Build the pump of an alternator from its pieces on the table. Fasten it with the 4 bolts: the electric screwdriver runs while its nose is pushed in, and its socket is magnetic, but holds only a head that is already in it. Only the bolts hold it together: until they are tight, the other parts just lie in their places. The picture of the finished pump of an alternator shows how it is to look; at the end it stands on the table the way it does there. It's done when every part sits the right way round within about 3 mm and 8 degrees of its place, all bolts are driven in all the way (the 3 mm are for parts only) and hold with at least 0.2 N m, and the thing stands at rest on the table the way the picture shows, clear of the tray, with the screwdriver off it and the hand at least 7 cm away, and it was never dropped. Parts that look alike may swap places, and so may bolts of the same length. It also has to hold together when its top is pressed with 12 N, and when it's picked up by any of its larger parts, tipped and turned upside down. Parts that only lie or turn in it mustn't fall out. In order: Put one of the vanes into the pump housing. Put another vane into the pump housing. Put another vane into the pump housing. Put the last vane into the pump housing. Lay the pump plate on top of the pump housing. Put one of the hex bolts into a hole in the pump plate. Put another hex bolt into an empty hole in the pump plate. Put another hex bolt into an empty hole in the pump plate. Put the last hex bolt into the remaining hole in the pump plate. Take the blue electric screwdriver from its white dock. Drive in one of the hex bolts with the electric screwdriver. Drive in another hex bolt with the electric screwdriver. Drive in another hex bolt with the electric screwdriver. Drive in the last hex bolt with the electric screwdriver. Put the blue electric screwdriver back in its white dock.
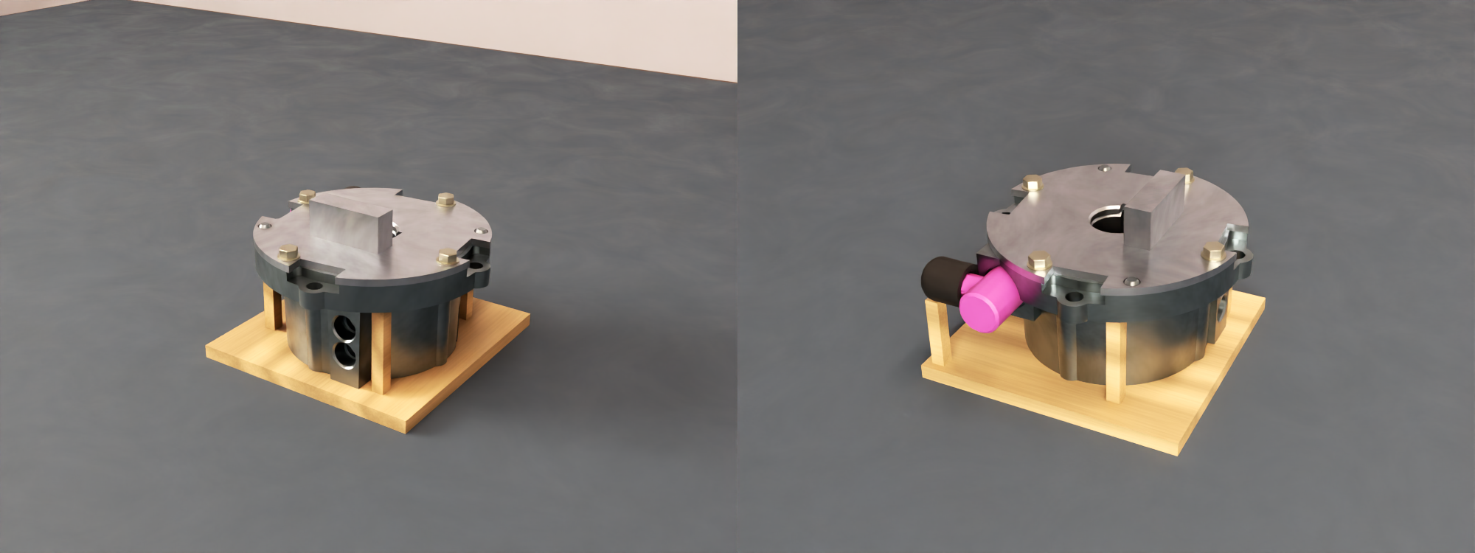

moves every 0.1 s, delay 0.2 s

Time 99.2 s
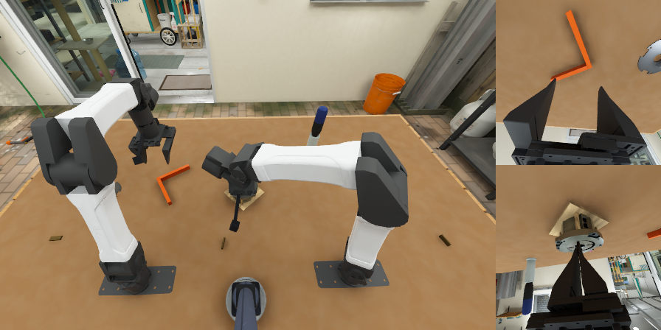C549 R494642343502578562400501502003 L421631366499600508400499502075

R501500498488499500500
R501500498485499500500
R501500498482499500500
R502500499481499500500
R502500499480499500500
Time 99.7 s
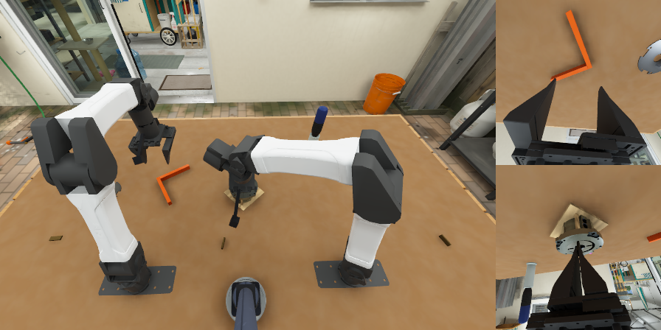C549 R494642344501586551400501501003 L421631366499600508400499502075

R502501499480500500500
R501502500479500500500
R501502500480499500500
R501502500482499500500
R502501500486500500500
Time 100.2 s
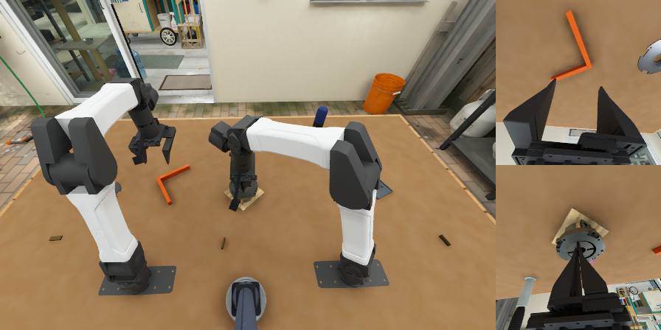C549 R495642346501597523400500502003 L421631366499600508400499502075

R502501499490500500500
R501501499494499500500
hold
R501500498
hold
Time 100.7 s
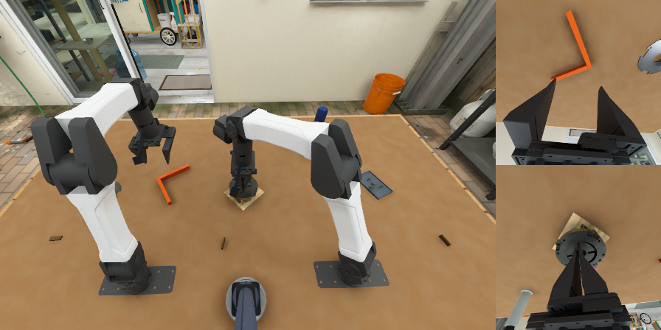C549 R495643346500600507400500501003 L421631366499600508400499502075

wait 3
R501501498
R500502499
R500504499
R500506499
R499507499
R499508500
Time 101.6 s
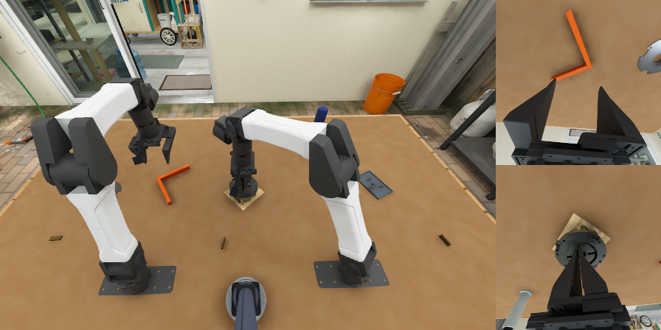C549 R495644346501600507400501501003 L421631366499600508400499502075

R500507500
R499505500
hold
hold
hold
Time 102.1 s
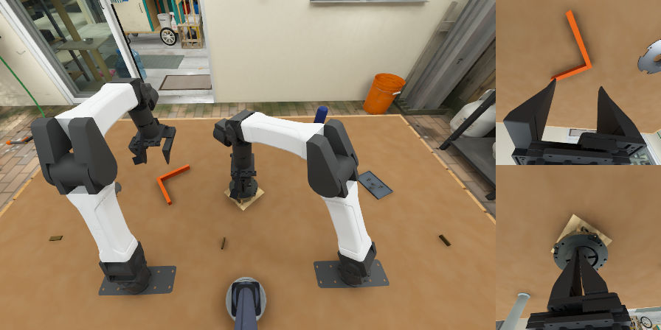C549 R494646347501600506400501501003 L421631366499600508400499502075

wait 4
R499501500499500501514
R499501500499500501504
R500501499500500501496
R500500499500499500500
R500498499500500500505
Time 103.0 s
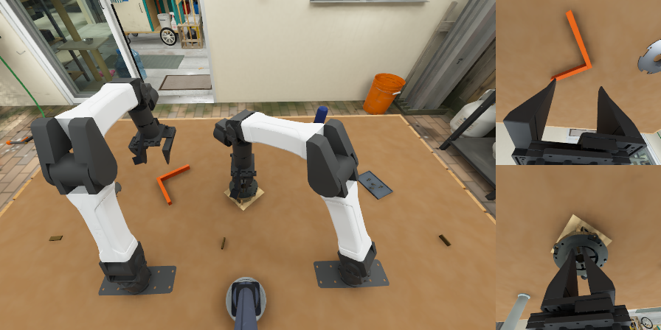C549 R495647347501600506400501501012 L421631366499600508400499502075

R499494499499500500500
R497491498499500500504
R495488498
R494487498
R494489499
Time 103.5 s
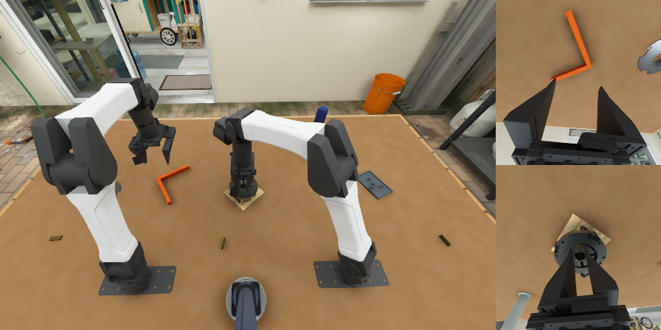C549 R494644347500600506400500501021 L421631366499600508400499502075

R495492499
R497496500
R498498500500501500504
R499500499
R500500499500501500497
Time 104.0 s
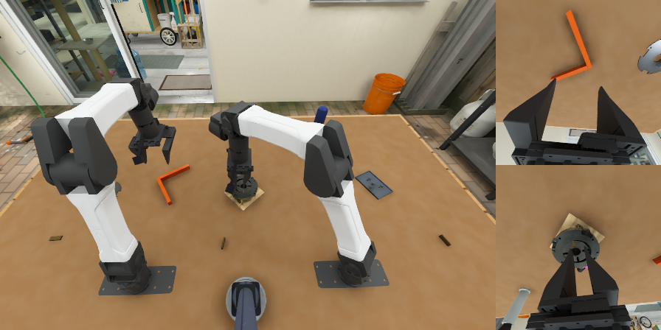C549 R492640347500600506400500501025 L421631366499600508400499502075

hold
R500500500500500500500
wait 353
R500499500
R500496500501500499500
R499494497502501497504
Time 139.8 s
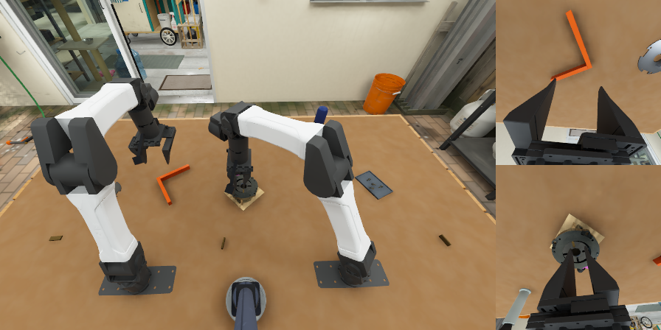C549 R492640346501600506400500501022 L421631366499600508400499502075

R498494489505503494500
R496497478509506491500
R492502467515508489500
R489507457521508488500
R487512450527507489500
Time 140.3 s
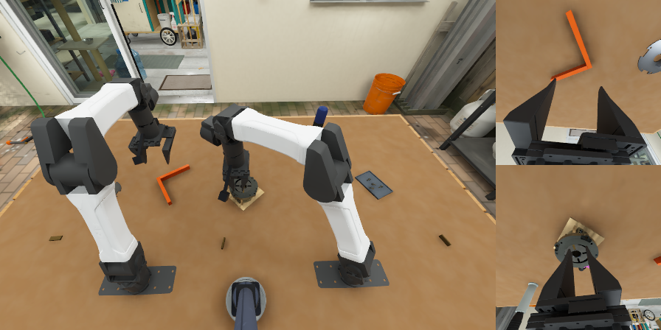C549 R490639339511598516401509508026 L421631366499600508400499502075

R486515446531505492505
R484516446533502497500
R484515451532500502500
R487515459528498504497
R490515470522497505500
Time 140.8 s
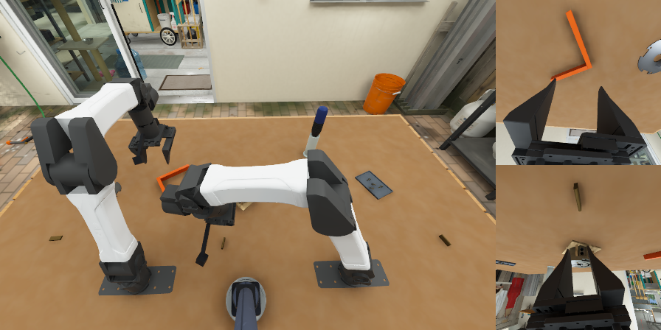C549 R481646314519579559402509518031 L421631366499600508400499502075

R494513481514497504500
R496509490508499502500
R498505496504500501500
R499502498
hold
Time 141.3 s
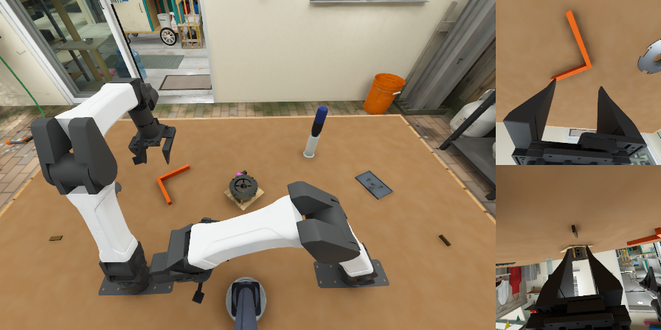C549 R478651305512566575401500516028 L421631366499600508400499502075

hold
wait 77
R501497502500500499500
R502492503499499499500
R498485503497497498500
R492479504494493497500
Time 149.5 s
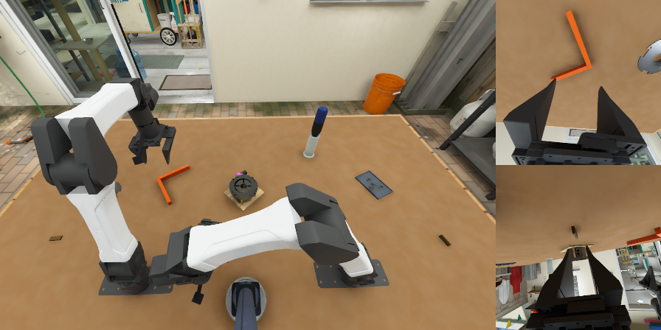C549 R479650305512566575401500516028 L421631366499600508400499502075

R484476504491487496500
R477475504489481494500
R475476503489475492500
R477479505489471491500
R481483505490469490500
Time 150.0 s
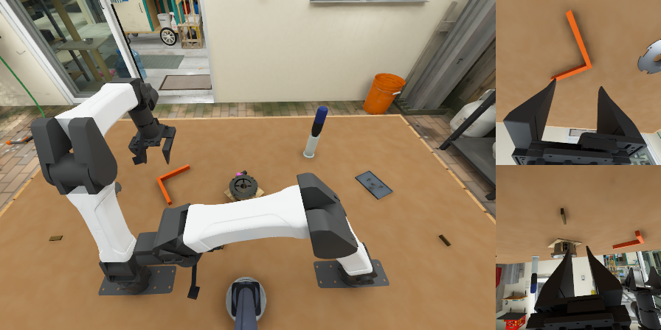C549 R471640307503574567401510493028 L421631366499600508400499502075

R484485504492468489500
R488489503494467489500
R491493503495467489500
R494497502495466488500
R496499501496467488500
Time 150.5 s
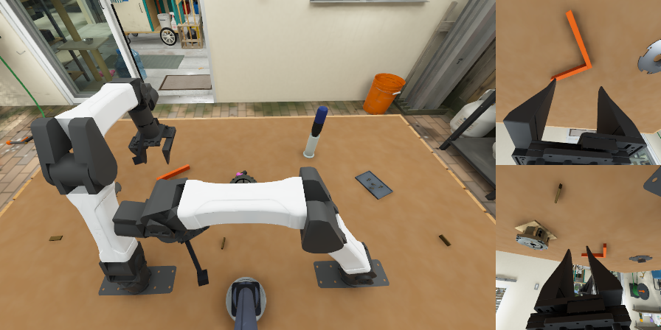C549 R465633308489583555421526445028 L421631366499600508400499502075

R497501501496466488500
R498502500497466488500
R499502501498466489500
R499500501498465490500
R499499501498465491500
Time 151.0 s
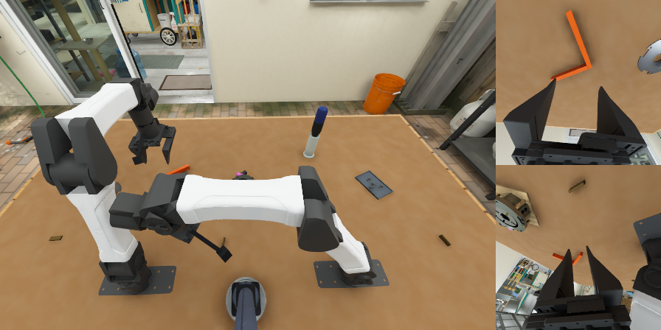C549 R464633309482589542467535412028 L421631366499600508400499502075

R499499500498465492500
R500501500498465492500
R501503499499465491500
R503505498499465491500
R505508498498466491500
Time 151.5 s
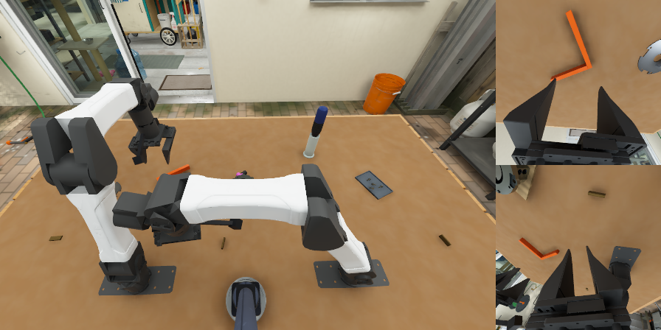C549 R465634309480594528525533409028 L421631366499600508400499502075

R508510497497466491500
R510512497497466491500
R513514497496466491500
R515516496495466491500
R517518495494467492500
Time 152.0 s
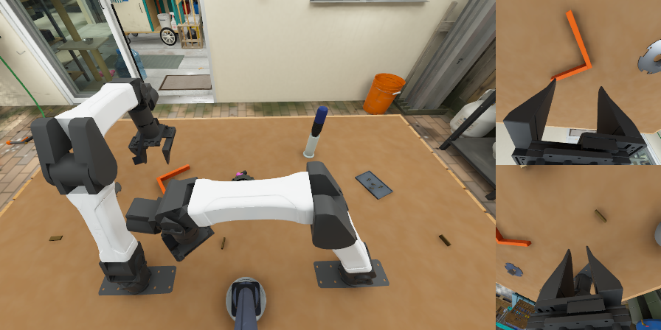C549 R470639308486598514574520436028 L421631366499600508400499502075

R518521494494468492500
R517521494494472493500
R515520495494477495500
R511517497495484497500
R507513499497491498500
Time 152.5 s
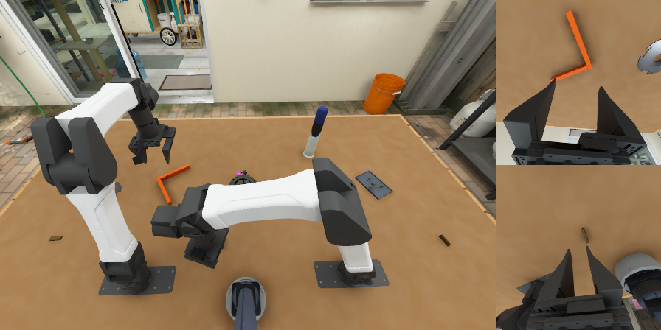C549 R478649306498600501597502476028 L421631366499600508400499502075

R503508499499495500500
hold
R499501500
hold
hold
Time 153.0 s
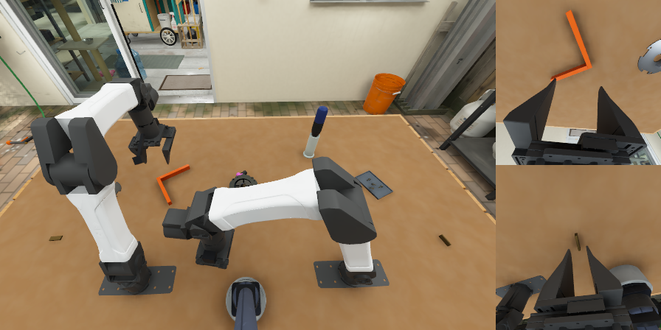C549 R480652306500600499599500484028 L421631366499600508400499502075

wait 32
R499501500500500500497
R499506500499500500496
R499510500499500499497
R499513500
R499515500500500500497
R499515500
R499513500500500500497
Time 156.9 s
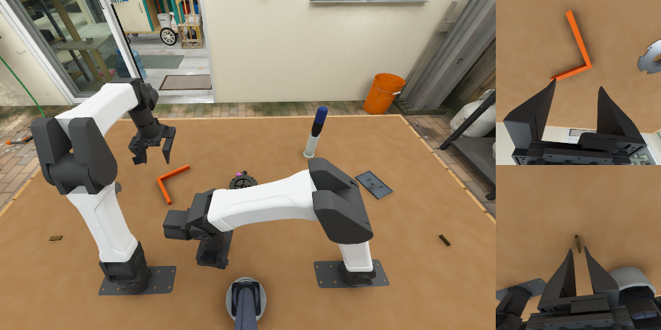C549 R480656307501600498599499484019 L421631366499600508400499502075

R499509500
R500506500
hold
hold
R499501500500500500497
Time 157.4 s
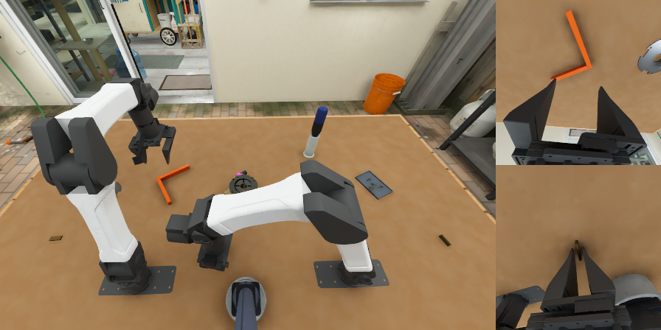C549 R480660307501600498599499484016 L421631366499600508400499502075

R499501500500500500496
R499501500500500500497
hold
R499501500500500500497
hold
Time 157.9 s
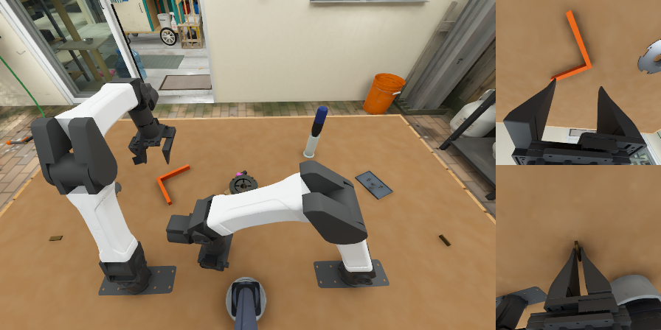C549 R480660307501600498599499484009 L421631366499600508400499502075

R499500500500500500497
hold
hold
R500501500500500500508
hold
